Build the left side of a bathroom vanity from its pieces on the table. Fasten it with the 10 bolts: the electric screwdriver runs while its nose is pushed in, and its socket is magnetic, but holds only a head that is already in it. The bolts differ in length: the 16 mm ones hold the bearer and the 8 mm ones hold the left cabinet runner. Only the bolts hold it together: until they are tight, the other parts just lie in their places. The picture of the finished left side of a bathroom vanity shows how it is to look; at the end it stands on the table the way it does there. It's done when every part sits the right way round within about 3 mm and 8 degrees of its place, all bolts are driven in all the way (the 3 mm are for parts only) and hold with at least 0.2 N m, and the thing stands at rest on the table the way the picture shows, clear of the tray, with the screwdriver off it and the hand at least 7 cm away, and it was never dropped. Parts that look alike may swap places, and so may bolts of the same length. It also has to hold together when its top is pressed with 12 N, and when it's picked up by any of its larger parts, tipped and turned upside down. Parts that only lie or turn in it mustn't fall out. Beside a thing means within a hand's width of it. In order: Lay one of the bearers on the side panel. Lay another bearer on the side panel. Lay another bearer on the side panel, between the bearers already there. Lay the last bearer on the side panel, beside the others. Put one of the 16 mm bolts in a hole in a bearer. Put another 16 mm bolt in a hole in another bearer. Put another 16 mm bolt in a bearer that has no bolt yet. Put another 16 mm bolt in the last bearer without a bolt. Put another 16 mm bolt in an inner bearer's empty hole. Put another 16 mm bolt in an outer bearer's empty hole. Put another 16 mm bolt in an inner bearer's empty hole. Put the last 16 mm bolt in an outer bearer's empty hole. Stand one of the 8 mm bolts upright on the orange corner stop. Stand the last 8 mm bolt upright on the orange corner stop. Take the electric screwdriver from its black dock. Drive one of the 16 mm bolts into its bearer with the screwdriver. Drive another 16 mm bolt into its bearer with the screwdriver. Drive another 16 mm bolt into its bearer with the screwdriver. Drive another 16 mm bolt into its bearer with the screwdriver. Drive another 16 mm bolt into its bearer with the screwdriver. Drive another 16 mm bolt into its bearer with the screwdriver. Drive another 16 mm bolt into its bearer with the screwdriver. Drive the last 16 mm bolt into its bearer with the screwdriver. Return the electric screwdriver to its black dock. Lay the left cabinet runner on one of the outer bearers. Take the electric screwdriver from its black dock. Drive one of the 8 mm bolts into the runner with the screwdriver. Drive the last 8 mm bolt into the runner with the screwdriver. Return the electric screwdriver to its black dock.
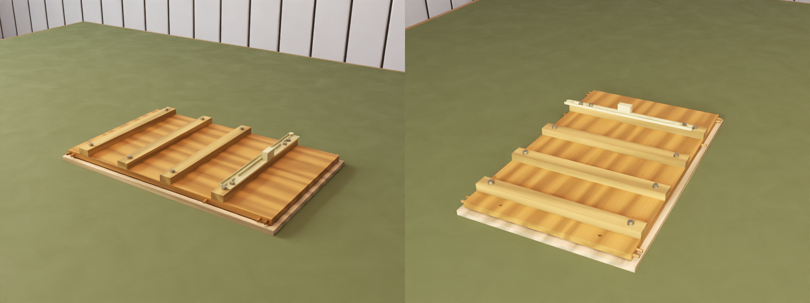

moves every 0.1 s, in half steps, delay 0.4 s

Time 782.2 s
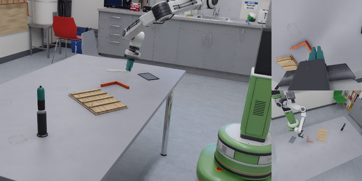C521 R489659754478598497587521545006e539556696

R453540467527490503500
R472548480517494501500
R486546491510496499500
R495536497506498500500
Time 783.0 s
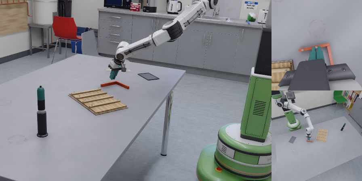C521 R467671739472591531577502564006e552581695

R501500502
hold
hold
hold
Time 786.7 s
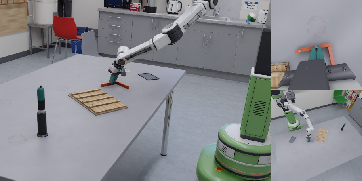C521 R468676739472591531577502564006e552583696

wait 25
R500502500500500500508
hold
hold
hold
hold
hold
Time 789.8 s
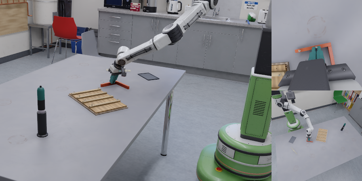C521 R468676739472591531577502564006e553583696

hold
hold
hold
hold
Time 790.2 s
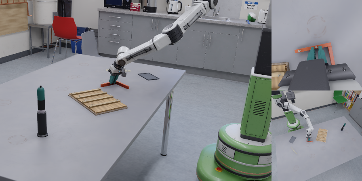C521 R468676739472591531577502564014e552583696

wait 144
R501494502
R501480502e500478500
R502462499e498460501
R499450498e500448503
R500448500e500448503
R500450500e500450503
R502462499e501460504
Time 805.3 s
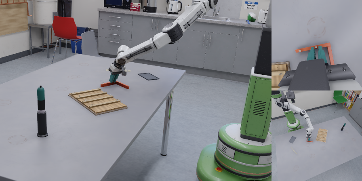C521 R468672739472591531577502564014e552578696

R500480500
hold
hold
R502496499
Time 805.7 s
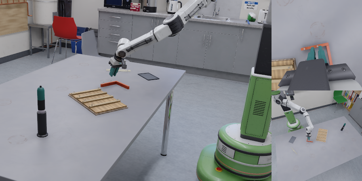C521 R468662739472591531577502564014e552568696

hold
hold
hold
hold
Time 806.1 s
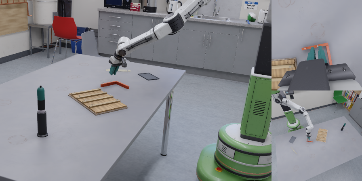C521 R468661739472591531577502564014e552568696

hold
Re511516506
Re520532511
R501500502e522538513
R500500500e520536514
Re519536515
Re519536518
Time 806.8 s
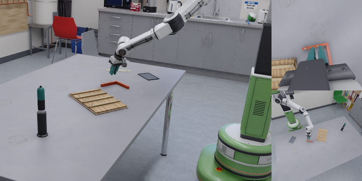C521 R468661739472591531577502564014e555571697

Re518536521
Re518534524
Re517532525
R500496500e512524516
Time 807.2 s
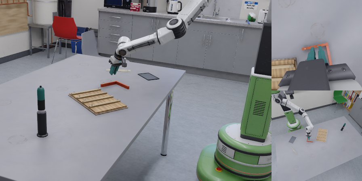C521 R468661739472591531577502564014e559579701

R500490500
R500478500
R500462500499500498500
R502440499496500495500
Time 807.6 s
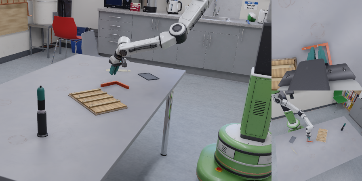C521 R468661739472591531577502564014e562585705

R502418496493500492500
R502402496491500492500
R499394498489500491500e472444468
R498394501488500489500
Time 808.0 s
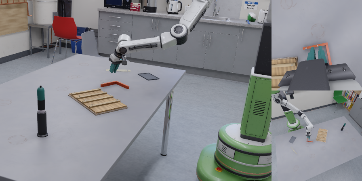C521 R468655739472591531577502564014e563583702

R495398504490500488500
R497408505491500489500
R500422503492500491500
R503442500493502492500e477460491
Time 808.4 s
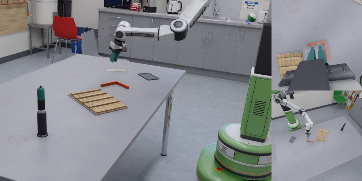C521 R468634738478595524577502564014e558572696

R502464499
R502482499499500498500
hold
hold
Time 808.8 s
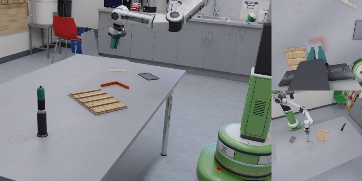C521 R468616739484597517577501564014e551562694

hold
hold
hold
hold
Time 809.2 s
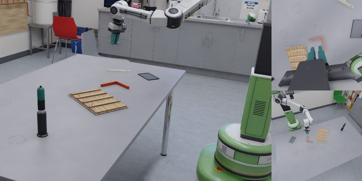C521 R468612739486598516577501564014e550561693

B500501500
B500504500
B501508500
B502512500
B502517500
B502521500
B502525500
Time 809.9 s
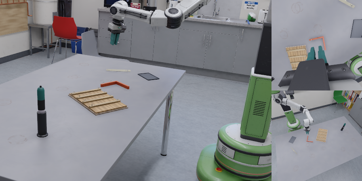C521 R467612737486598516577501564014e550561692

B503529500
B504532500
B504536500
B504540500
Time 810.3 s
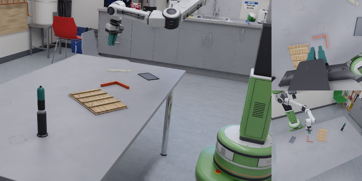C521 R463612729486598516577501564014e546561683

B504543500
B504546500
B505549500
B506551501
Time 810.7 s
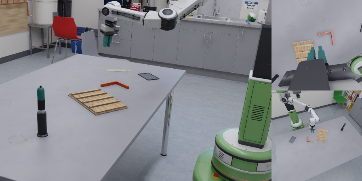C521 R455612712486598516577501564014e538561669

B506553501
B505555500
B505557500
B506558500
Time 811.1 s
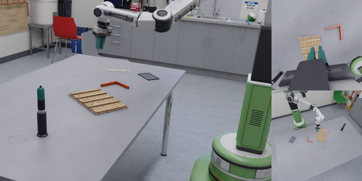C521 R446612695486598516577501564014e529561649

B507559500
B506559500
B506560500
B506560500
